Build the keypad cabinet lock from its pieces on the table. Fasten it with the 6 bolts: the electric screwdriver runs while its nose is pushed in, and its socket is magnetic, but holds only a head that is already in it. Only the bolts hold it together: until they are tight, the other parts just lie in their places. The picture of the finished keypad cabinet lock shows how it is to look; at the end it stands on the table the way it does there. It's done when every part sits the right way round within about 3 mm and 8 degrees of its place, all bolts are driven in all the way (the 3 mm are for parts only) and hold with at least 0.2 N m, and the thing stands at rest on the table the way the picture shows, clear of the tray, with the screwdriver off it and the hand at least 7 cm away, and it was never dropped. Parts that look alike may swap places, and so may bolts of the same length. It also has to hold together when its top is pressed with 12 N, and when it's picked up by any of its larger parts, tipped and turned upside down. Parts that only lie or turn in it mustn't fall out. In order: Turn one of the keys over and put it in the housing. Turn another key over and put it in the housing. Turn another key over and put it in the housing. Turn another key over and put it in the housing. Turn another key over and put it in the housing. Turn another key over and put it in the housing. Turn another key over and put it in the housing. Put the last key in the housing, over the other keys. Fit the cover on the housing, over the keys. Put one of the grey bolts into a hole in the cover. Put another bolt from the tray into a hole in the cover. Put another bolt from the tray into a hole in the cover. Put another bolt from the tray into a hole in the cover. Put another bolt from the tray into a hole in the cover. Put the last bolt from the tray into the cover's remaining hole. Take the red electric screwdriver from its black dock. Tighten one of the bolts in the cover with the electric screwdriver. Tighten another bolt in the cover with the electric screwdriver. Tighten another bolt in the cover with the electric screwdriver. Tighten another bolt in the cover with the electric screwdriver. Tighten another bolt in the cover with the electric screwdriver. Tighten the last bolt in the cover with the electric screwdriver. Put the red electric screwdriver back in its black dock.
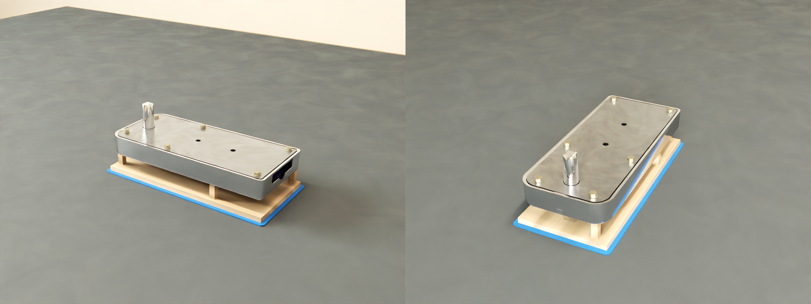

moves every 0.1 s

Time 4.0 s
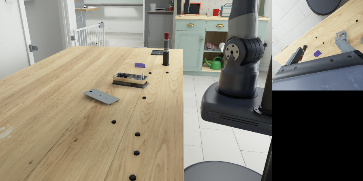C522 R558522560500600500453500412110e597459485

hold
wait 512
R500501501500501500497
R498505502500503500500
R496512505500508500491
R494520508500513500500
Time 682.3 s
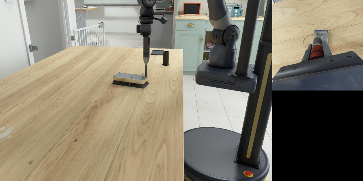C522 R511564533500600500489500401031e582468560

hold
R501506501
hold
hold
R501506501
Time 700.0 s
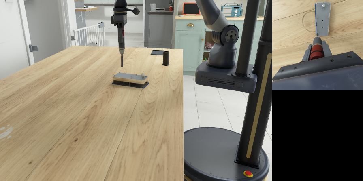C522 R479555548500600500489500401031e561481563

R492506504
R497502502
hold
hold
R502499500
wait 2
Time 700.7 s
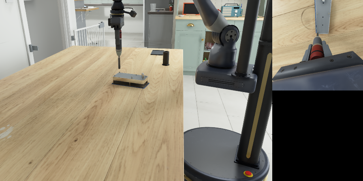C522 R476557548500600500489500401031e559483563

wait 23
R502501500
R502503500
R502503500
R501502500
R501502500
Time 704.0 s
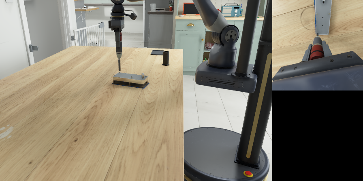C522 R477560548500600500489500401031e558483563

hold
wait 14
R501499500
R501502500
R501506500
R502508501
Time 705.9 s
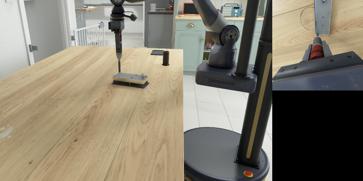C522 R476562548500600500489500401031e558484563

R502509501
R501510500
R501509500
R501508500
R501507501
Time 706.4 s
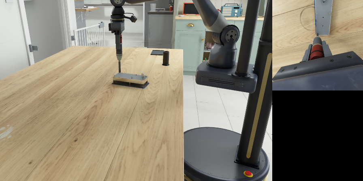C522 R477563548500600501489501401031e558484562

hold
hold
hold
hold
hold
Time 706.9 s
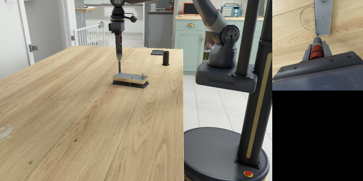C522 R477563548500600500489500401031e558484563

hold
hold
R501507501
hold
hold
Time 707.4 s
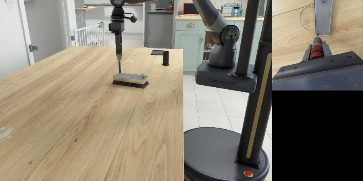C522 R477564548500600500489500401031e558484563

hold
R501507500
hold
hold
R501507501
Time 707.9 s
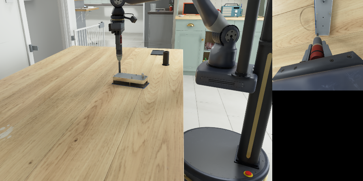C522 R477564548500600501489501401031e557484562

hold
hold
hold
hold
R501507501
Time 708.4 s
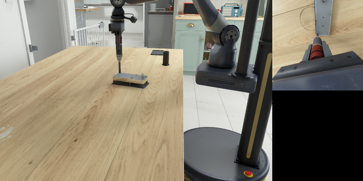C522 R477564548500600500489500401031e557484562

hold
hold
R501507500
hold
hold
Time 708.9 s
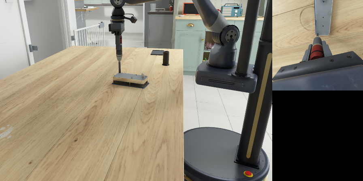C522 R477564548500600501489501401031e557484562

R501507501
hold
hold
hold
R501508500500501500500
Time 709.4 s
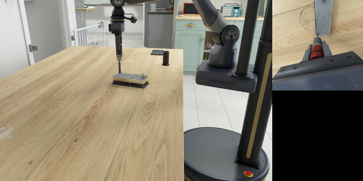C522 R477564548500600500489500401031e557484563

hold
R501507501
R501507501
hold
hold
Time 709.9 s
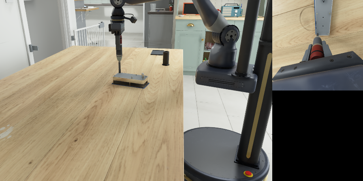C522 R477564548500600500489500401031e557484562

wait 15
R501505501
R501502500
R501497500
R500490498
R498484494
R495478488
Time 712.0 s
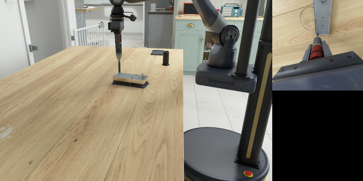C522 R476561547500600501489501401031e558484562

R493481484
R492488480
R492495479
R493500482
R496504488
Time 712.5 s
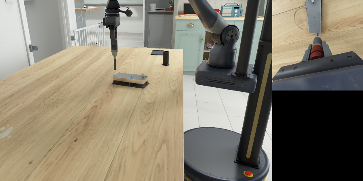C522 R471556537500600501489501401031e553489557

R498504494
hold
hold
hold
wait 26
R502500500
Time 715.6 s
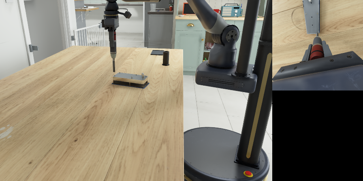C522 R471557535500600500489500401031e552491556

R502502499
R502503499
R502503500
R502502500
R502500500
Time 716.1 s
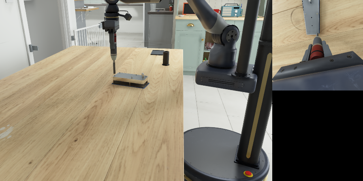C522 R471560535500600500489500401031e553491556

R502500500
R502500500
hold
hold
R501499500
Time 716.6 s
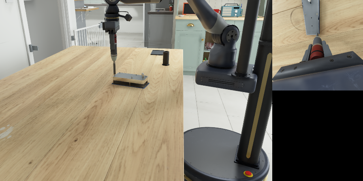C522 R471560534500600500489500401031e553490556

hold
hold
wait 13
R502500500
R502504500
R501507500
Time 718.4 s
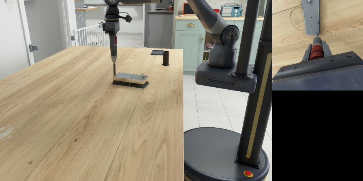C522 R471562534499600501489501401031e553491556

R501509500
R501510500
R501508500
hold
R501508500
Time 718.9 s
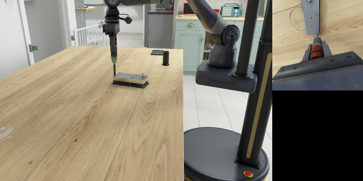C522 R471563534500600501489501401031e552491556

hold
hold
R501507500
hold
hold
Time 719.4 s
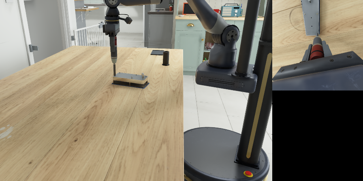C522 R471563534500600501489501401031e552491556

R501507500
hold
R501508500
hold
hold
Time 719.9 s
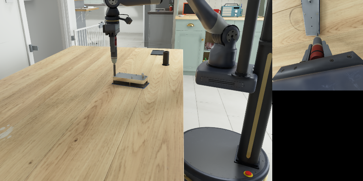C522 R471564534500600501489501401031e552491555

R501507500
hold
R501507500
hold
R501508500
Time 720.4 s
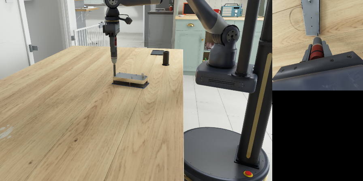C522 R471564534500600501489501401031e552491555

hold
hold
hold
hold
hold
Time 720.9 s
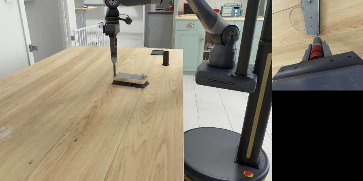C522 R471564534500600501489501401031e552491555

hold
hold
R501508500
hold
hold
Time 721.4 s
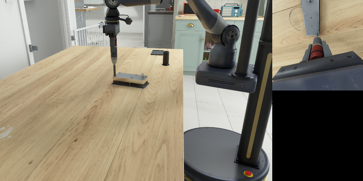C522 R471564534500600501489501401031e552491555

hold
hold
hold
R501508500
hold
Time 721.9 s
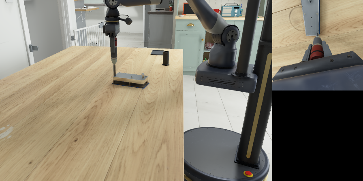C522 R471564534500600501489501401031e552491555

hold
hold
hold
hold
hold
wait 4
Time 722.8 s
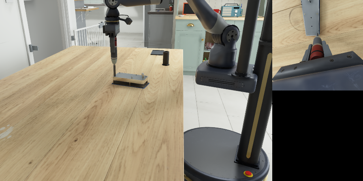C522 R471564534500600501489501401031e552491555

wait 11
R501506500
R501504500
R501499500
R502493499
R506484498
